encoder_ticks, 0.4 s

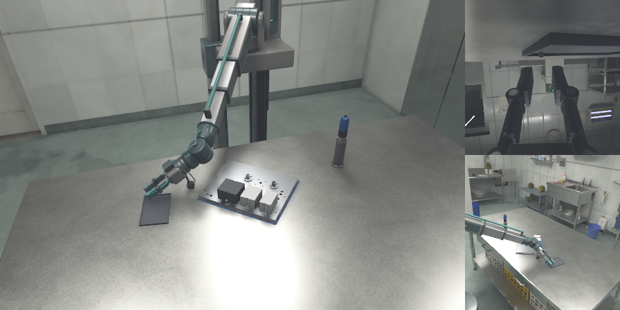R joints 29 68 141 141 -72 -46 -86, 686 -537 38, 16 -87 -46, 98 17 0, 24. Torso joints 690. Base. Camera 1682 -464 831, -80 19 -57, 25 97 -4
2383,2824,141,141,1230,1525,1073,24,690,0,0,2048

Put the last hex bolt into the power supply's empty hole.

2382,2822,141,141,1230,1524,1074,24,690,0,0,2048
